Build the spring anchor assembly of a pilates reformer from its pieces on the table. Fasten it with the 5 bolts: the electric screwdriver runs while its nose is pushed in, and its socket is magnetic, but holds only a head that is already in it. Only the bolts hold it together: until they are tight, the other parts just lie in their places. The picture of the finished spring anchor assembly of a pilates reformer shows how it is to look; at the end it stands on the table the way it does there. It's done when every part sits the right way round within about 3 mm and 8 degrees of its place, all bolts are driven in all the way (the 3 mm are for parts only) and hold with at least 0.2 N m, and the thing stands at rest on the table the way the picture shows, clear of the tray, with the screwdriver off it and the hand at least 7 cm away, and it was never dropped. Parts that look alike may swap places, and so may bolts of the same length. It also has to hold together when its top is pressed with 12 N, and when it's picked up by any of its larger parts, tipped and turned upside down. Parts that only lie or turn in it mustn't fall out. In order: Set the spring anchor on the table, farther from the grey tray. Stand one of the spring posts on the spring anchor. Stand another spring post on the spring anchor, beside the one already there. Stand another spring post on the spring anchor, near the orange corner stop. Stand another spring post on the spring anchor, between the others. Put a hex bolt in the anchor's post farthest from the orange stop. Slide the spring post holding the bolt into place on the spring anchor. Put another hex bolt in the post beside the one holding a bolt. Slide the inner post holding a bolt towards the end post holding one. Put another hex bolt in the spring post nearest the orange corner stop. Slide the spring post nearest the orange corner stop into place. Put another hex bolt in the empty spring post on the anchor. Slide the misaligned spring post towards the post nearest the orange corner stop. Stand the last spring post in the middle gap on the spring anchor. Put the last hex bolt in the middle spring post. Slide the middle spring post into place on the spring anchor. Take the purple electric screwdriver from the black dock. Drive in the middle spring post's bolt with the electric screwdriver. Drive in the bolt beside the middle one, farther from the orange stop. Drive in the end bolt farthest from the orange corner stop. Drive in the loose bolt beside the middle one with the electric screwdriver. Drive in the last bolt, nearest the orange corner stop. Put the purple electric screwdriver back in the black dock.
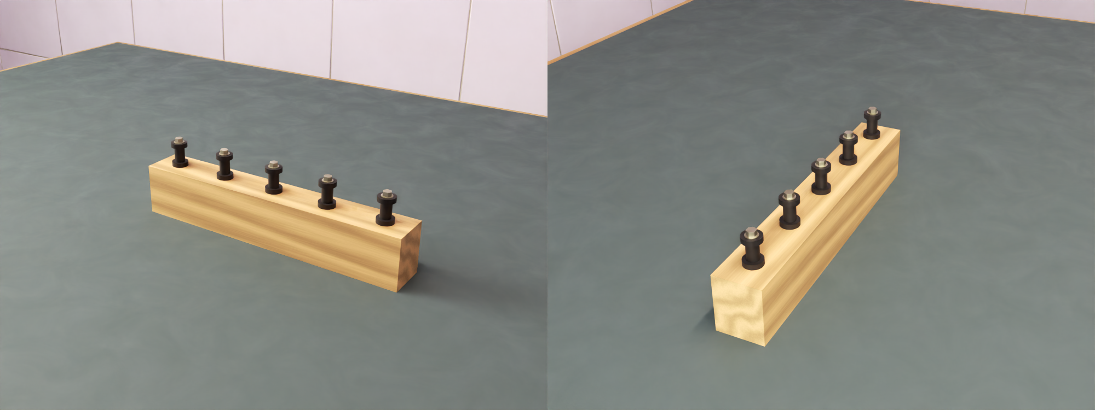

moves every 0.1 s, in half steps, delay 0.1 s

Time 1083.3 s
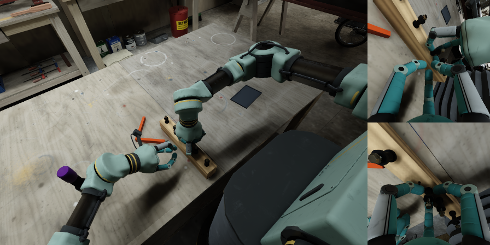C552 R497651339500600500584500445020t500482632i516509633m484509632e558582372 L481644328567553552541415533012t500514646i512493646m488493646e438602227

Rt500504500i496498500m504498500
Rt500504500i496498500m504497500
Rt500504500i496498500m504497500
Rt500504500i496497500m504497500
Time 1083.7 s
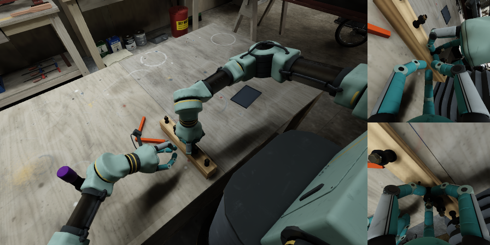C552 R497651339500600500584500445011t500486633i511507633m489507632e558582372 L481644328567553552541415533012t500514646i512493646m488493646e438602227

Rt500499500i499500500m500499500
Rt500501498i497498497m503498497
Rt500502497i496498496m504498496
Rt500504498
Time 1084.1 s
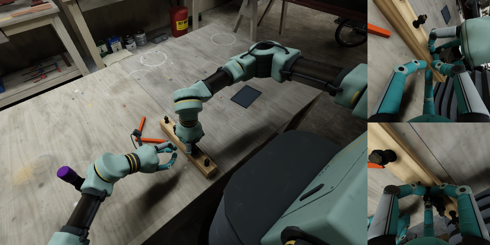C552 R497651339500600500584500445008t500487632i510506632m490505632e558582372 L481644328567553552541415533012t500514646i512493646m488493646e438602227

Rm504498498
R502498498i497498498
hold
hold
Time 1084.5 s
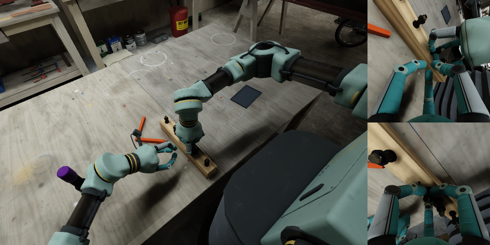C552 R497651339500600500584500445007t500487632i510506632m490506632e558582372 L481644328567553552541415533012t500514646i512493646m488493646e438602227

hold
hold
hold
hold
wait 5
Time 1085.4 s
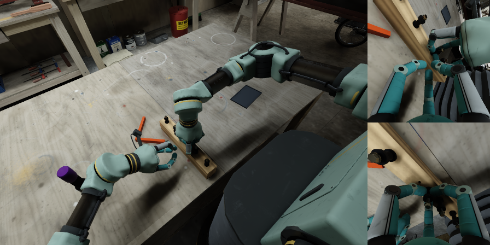C552 R497651339500600500584500445007t500487632i510506632m490506632e558582372 L481644328567553552541415533012t500514646i512493646m488493646e438602227

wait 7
Ri497498499
hold
hold
hold
hold
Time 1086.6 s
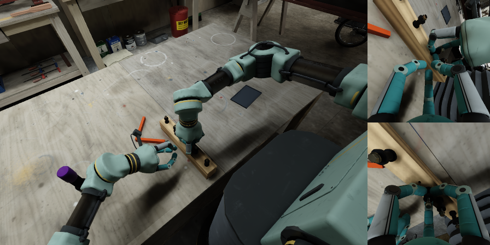C552 R497651339500600500584500445007t500488632i510506633m490506632e558582372 L481644328567553552541415533012t500514646i512493646m488493646e438602227

hold
hold
hold
Ri497497497
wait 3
Ri497498498
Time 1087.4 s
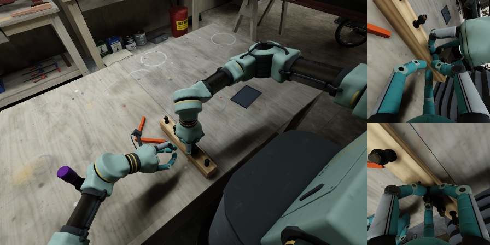C552 R497651339500600500584500445007t500487632i510505632m490506632e558582372 L481644328567553552541415533012t500514646i512493646m488493646e438602227

hold
Rm503497498
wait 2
R502496502
Rt500503498
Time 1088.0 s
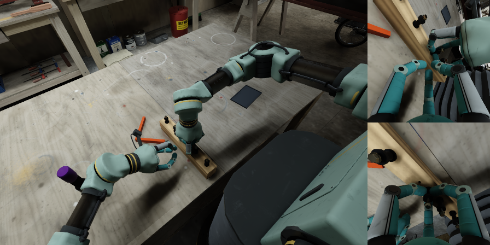C552 R497651339500600500584500445007t500487632i510505632m490505632e558582372 L481644328567553552541415533012t500514646i512493646m488493646e438602227

R498496506
R496496508
R492496510
R492496512
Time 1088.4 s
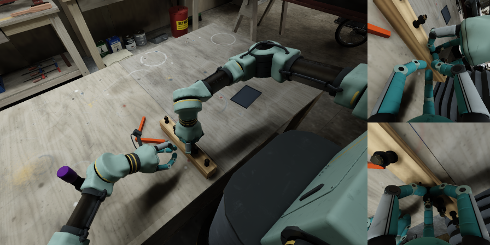C552 R496651340500600500584500445007t500487632i510505632m490505632e558582372 L481644328567553552541415533012t500514646i512493646m488493646e438602227

R490496512
R490496514
R490496514
R490498514
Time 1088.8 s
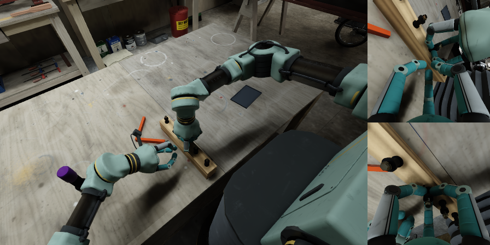C552 R494650342500600500584500445007t500487632i510505632m490505632e557581372 L481644328567553552541415533012t500514646i512493646m488493646e438602227

R492498510
R494498506
hold
R500498502
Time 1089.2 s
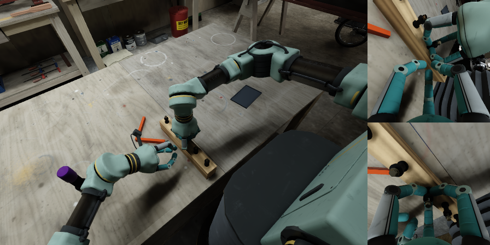C552 R493651343500600500584500445007t500487632i510505632m490505632e557581372 L481644328567553552541415533012t500514646i512493646m488493646e438602227

Ri497499498
hold
hold
Rm504498497
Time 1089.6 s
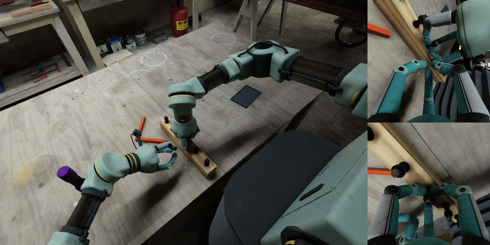C552 R492651343500600500584500445007t500488632i510506632m490505632e556581372 L481644328567553552541415533012t500514646i512493646m488493646e438602227

hold
Ri497498498
hold
hold
